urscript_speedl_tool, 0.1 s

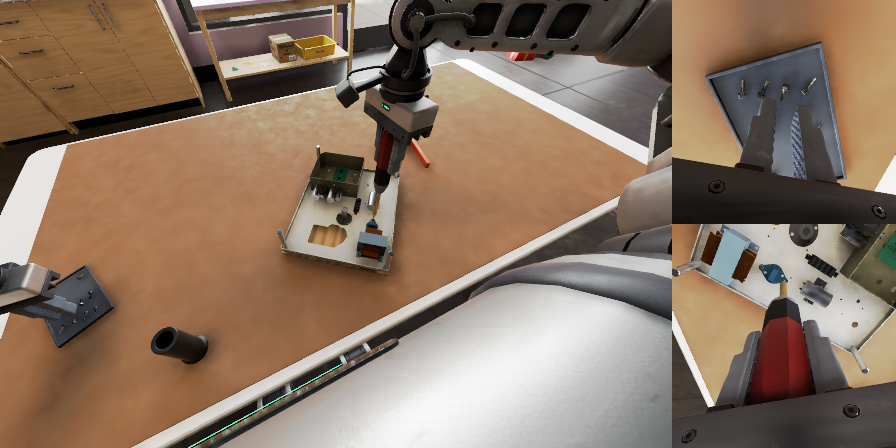R 95 283 351, 1 100 -1, -50 1 87, 31. L -518 451 124, 0 100 0, -93 0 -37, 14. Base. Head -25 54. Camera 1248, 0 81 59, 100 0 0

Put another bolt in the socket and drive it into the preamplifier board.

speedl(in_tool([-0.001, 0.001, 0.020, 0.08, 0.04, 0.00]), a=5) # right
rq_move(254) # right
speedl(in_tool([0.000, 0.000, 0.050, 0.00, 0.00, 0.09]), a=5) # left
rq_move(232) # left
set_base([0.000, 0.000, 0.00])
set_head([0.00, 0.00])
